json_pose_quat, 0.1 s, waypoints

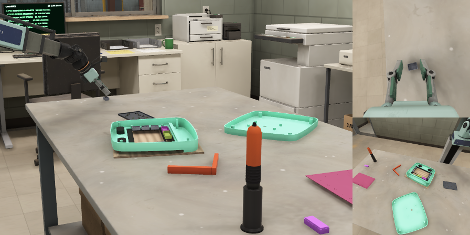R 693 294 46, 63 5 -78, -9 -99 -14, 42. Base. Camera 70 -1980 473, 38 89 -23, 92 -40 -1
{"arm": {"position": [0.693, 0.294, 0.046], "rotation": [0.051, -0.940, 0.067, -0.331], "gripper": 0.042}, "base": [0.000, 0.000, 0.000]}

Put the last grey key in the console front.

{"arm": {"position": [0.699, 0.297, 0.047], "rotation": [0.107, -0.934, 0.241, -0.241], "gripper": 0.033}}
